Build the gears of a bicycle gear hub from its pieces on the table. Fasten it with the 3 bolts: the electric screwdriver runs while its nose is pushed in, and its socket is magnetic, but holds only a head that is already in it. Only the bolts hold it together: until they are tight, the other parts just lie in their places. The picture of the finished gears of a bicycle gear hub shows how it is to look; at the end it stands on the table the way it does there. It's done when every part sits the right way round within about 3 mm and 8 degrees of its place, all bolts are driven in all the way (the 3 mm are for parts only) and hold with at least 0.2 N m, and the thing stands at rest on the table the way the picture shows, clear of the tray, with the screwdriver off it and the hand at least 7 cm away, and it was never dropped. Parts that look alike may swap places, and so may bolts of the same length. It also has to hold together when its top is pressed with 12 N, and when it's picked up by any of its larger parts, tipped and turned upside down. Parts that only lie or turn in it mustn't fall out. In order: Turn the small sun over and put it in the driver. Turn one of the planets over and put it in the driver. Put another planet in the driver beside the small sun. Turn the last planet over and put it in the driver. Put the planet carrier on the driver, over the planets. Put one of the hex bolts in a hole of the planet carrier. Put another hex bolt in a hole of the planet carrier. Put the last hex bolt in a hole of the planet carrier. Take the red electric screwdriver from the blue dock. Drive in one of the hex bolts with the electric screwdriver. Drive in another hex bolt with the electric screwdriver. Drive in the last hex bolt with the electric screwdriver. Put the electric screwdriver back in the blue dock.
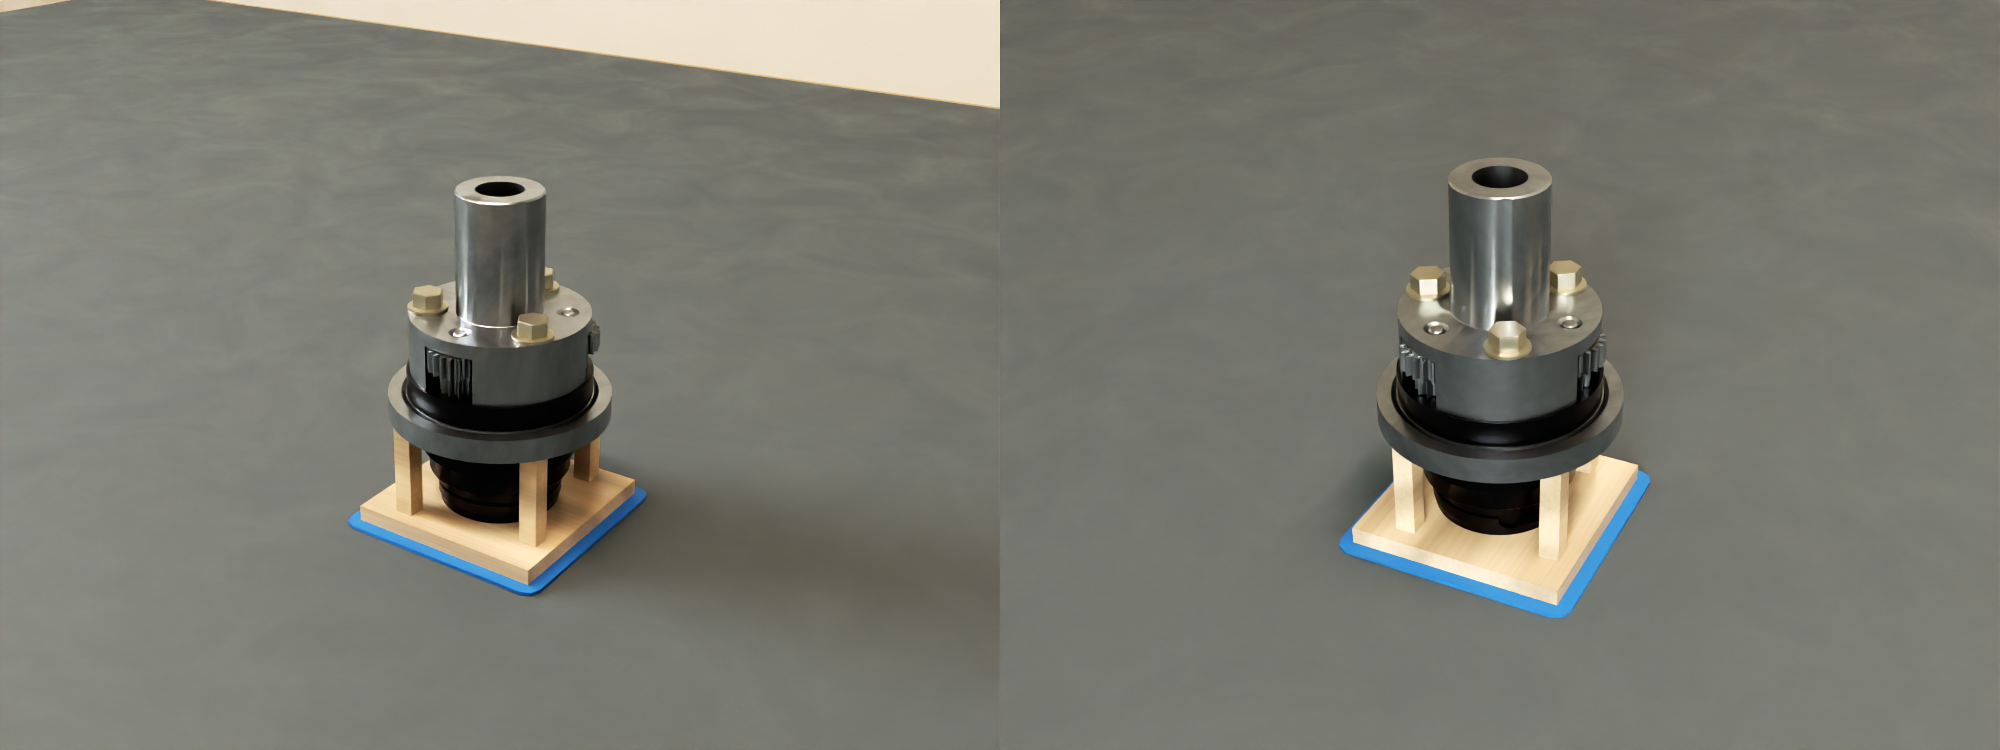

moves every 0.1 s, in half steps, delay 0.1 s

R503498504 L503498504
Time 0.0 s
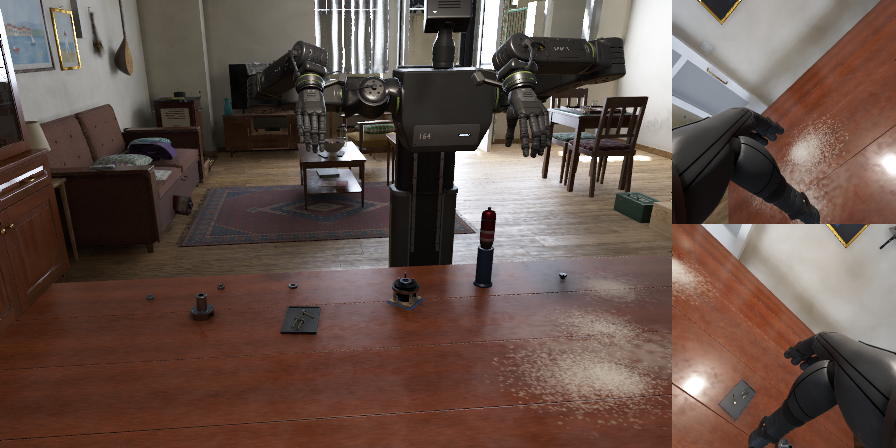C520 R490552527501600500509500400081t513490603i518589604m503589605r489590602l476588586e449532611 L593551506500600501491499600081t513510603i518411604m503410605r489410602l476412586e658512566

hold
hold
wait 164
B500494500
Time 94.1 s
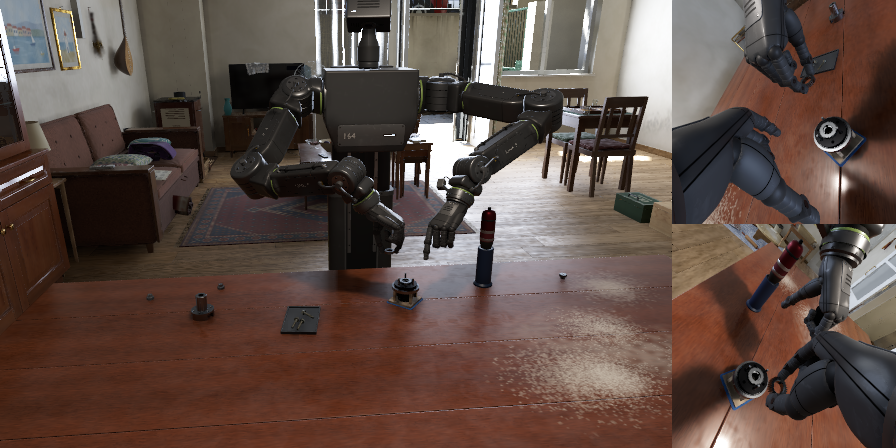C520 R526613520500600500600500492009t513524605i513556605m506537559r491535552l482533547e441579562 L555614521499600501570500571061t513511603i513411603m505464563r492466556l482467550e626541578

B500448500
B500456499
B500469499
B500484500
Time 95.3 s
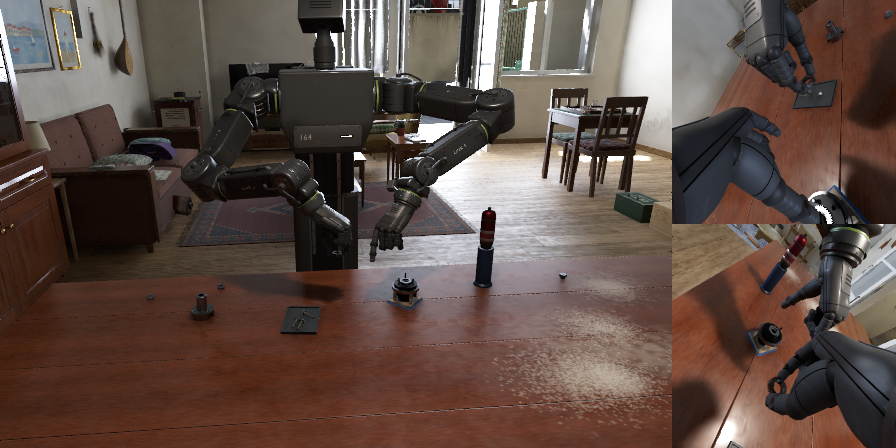C520 R499613518500600500600500492009t513524605i513556605m506537559r491535552l482533547e416579560 L528614519500600501570500571061t513511603i513411603m505464563r492466556l482467550e600541576

hold
hold
hold
Rt500505499
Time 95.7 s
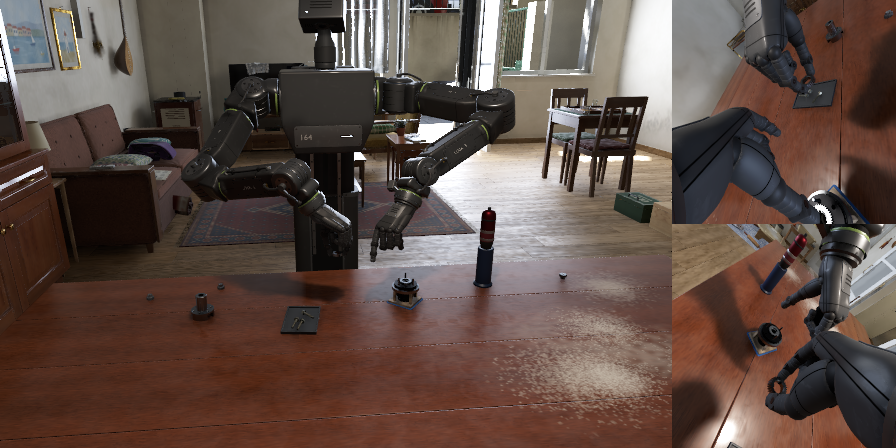C520 R499613518500600500600500492009t513524605i513556605m506537559r491535552l482533547e416579560 L528614519500600501570500571061t513511603i513411603m505464563r492466556l482467550e600541576

hold
hold
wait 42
Rt499505499
Lt500498501i500502501
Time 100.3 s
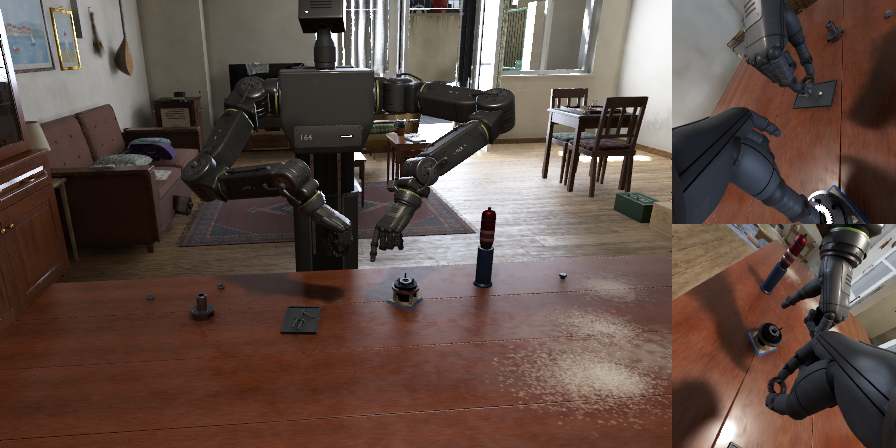C520 R499613518500600500600500492009t513524605i513556605m506537559r491535552l482533547e416579560 L528614519500600501570500571061t513511603i513411603m505464563r492466556l482467550e600541576

R500498502502502500500t500505499 L498496502500500502500t500489502i500512502
R500498502504504499500 L498494502501498506500t500484501i500517501
R502496502510510498500 L498486502502496514500t500489501i500514501
R504496501516516497500 L499478504504494522500i500511500
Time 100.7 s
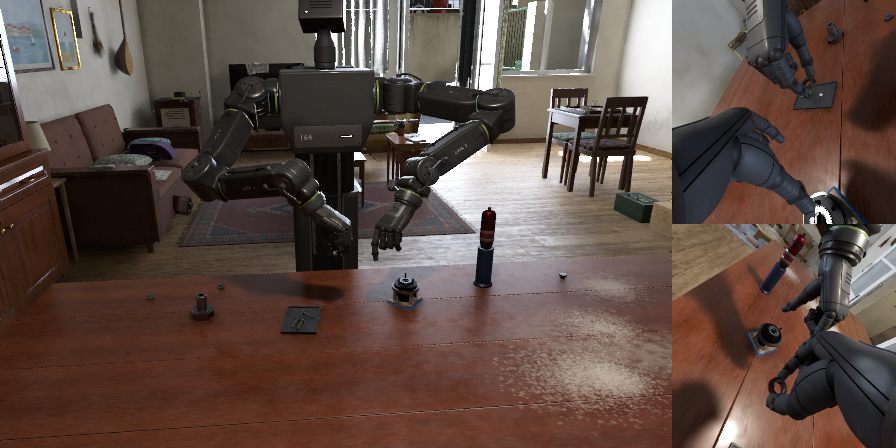C520 R499613518500600501600500491009t512524605i513556605m506537559r491535552l482533547e416579560 L528614519498600501570501571043t512500605i513425605m505464563r492466556l482467550e600541577

R504496501524524496500 L499472506505492530500t501498499i500512500
R506496501530528495500t501505499 L501468506506490537500t500498498i500506500
R506496501534532494500 L501464506507490541500t500494499i500505500
R506496501534534494500e508500499 L501462506507488543500t500491500
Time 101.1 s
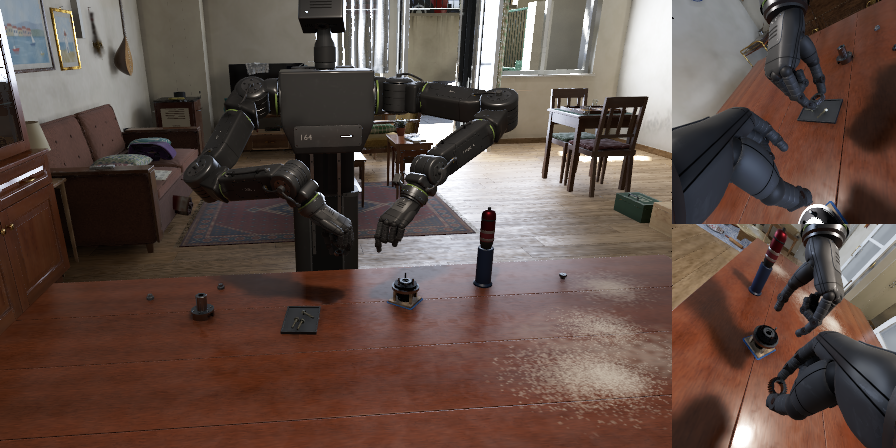C520 R500612519504599515598500478009t512524605i513556605m506537559r491535552l482533547e417579559 L528609520481598504566510575032t513494605i513436605m505464563r492466556l482467550e603541580

R506496501534534494500e501492494 L501462506508488545500t500490500
R504498501534534494500 L501462506508488545500t500491499i501512498m500500499r500500499l500500499
R506498501534534494500 L499464506508488545500t501478495i503524493m500500497r500500497l500500498
R506498501533536492500 L499464508506488546500t503469489i505530487l501500498
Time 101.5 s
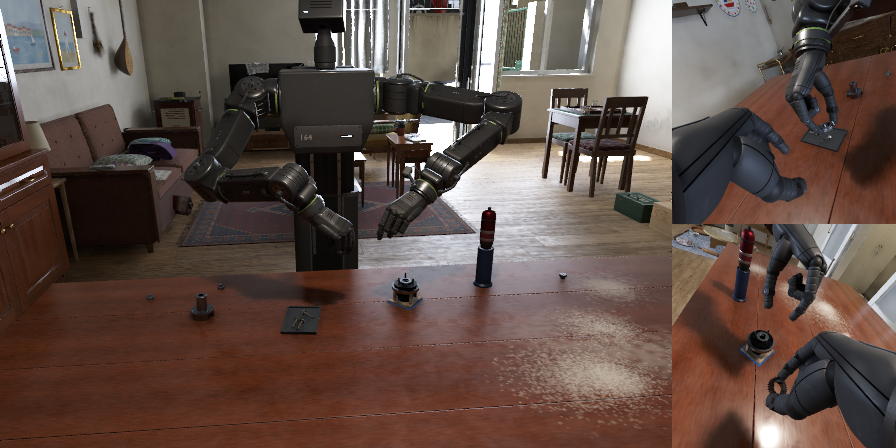C520 R502612519512593534591504458009t512524605i513556605m506537559r491535552l482533547e418579559 L527602520454589506556523580010t513479604i514449603m505464561r492466555l482467549e608545588

R508496501535534492500 L499464508506488546500t500504501i499489502m500500501r500500501l500500501
R506498501535534494500 L499464508508488545500r500500502
R506498501535534494500 L499464508508488545500
R504496501534534494500 L499464508508488545500i499493501
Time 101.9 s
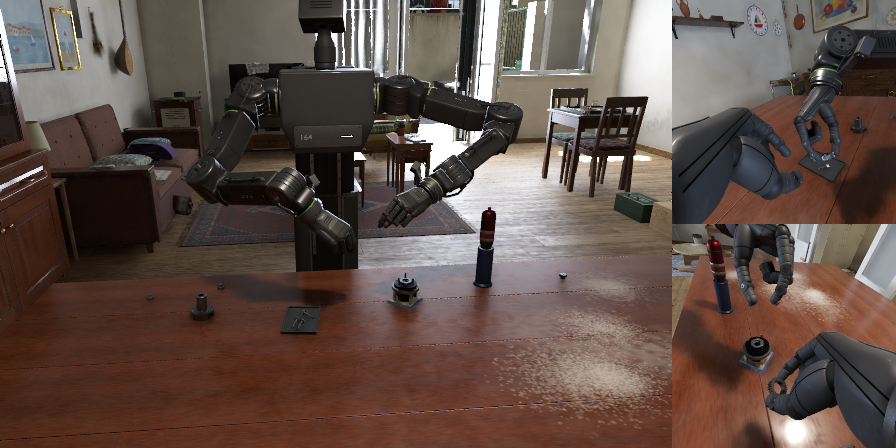C520 R504611519522586547583509444009t512524605i513556605m506537559r491535552l482533547e418580560 L527597521436577506545531584014t513479604i513442605m505464562r492467555l482467550e610551593

R504496501534534494500e499504504 L497464509508488545500
R505498503534534494500 L495464507508488545500
R507500503535536494500 L495464507508488547500
R507500505535536494500t501505499 L495464507508488547500e484572537
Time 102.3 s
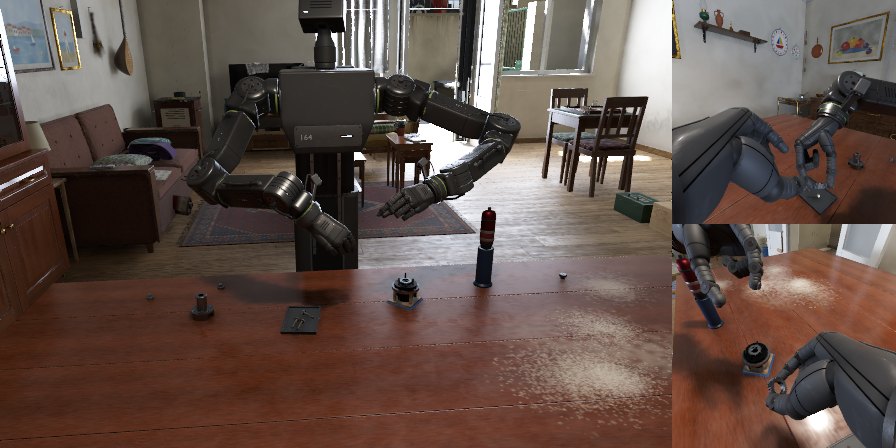C520 R505610520534575557571519432009t512524605i513556605m506537559r491535552l482533547e418581561 L526591522419558504530537588020t513483605i513439605m505464562r492466555l482467550e611559599

R507500505535534494500 L495464507506488548500
R505498503534534494500 L495464507506488546500e472580539
R505498503534534494500 L495468507508488545500
R507498503534534494500 L495476509508490545500e458584542
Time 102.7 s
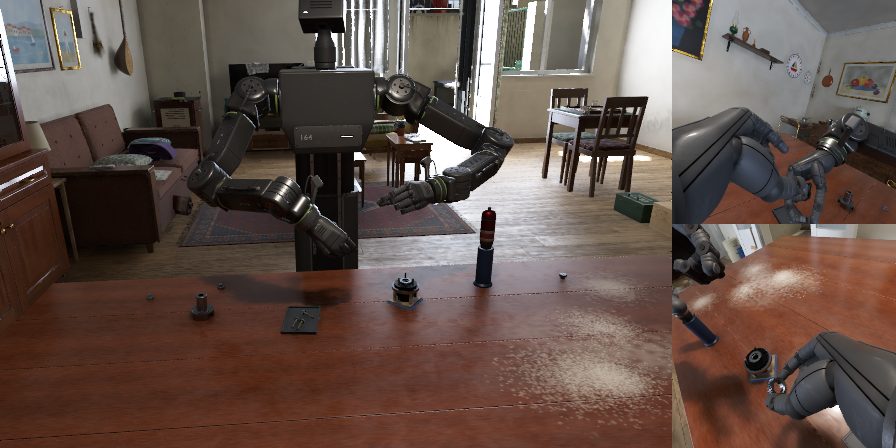C520 R507610520548562562558531424009t513524605i513556605m506537559r491535552l482533547e418583562 L525584522407536500515539591020t513483605i513439605m505464562r492466555l482467550e608570606

R507498505535534492500 L496496511507490541500
R507498505535534492500 L495524509506490537500e435598546
R505500507535534494500 L495558507505492532500
R505498507534534494500 L493592505505492528500e394612546
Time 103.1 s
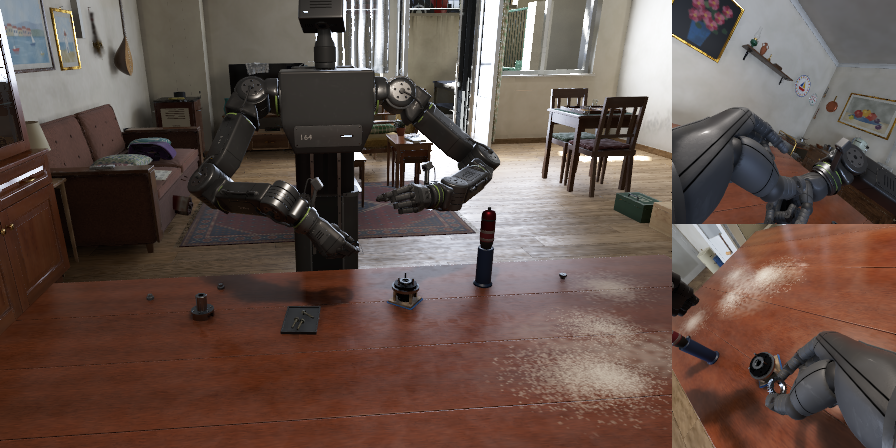C520 R509609520562547562544544422009t513524605i513556605m506537559r491535552l482533547e417586565 L525583523401515496501537593020t513483605i513439605m505464562r492466555l482467550e602583612

R504500510534534494500 L495608505504494522500e383604542
R503500508535536494500 L495610507503494518500
R503498508535536494500 L497592509502496512500
R506498509535534494500 L497570509501498508500
